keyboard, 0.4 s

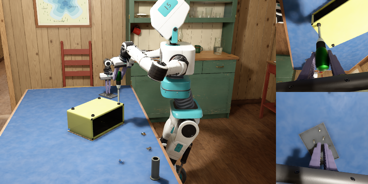R -248 789 2282, -1 100 5, -96 0 -28, 9. L -123 503 1731, -27 85 46, -86 0 -51, 38. Base. Camera 829, 0 33 95, 100 -1 0

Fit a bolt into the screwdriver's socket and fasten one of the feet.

L> f8 s1 x37
